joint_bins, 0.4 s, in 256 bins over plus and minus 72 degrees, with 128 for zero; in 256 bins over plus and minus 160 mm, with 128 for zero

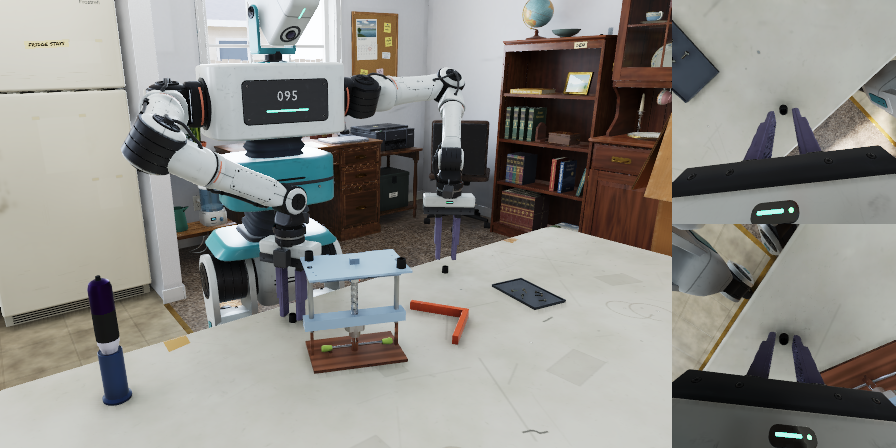R joints 84 17 -122 118 -113 64 -20, 282 -60 23, -1 -1 -100, 78 62 -1, 30. L joints 64 102 -105 132 -116 57 6, 212 412 52, 0 0 -100, -52 -85 1, 30. Torso joints 402. Base. Camera 1258 -416 542, -86 41 -29, 44 90 -2

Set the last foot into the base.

127 128 127 127 127 128 128 61 128 128 128 128 128 128 128 60 128 128 128 128
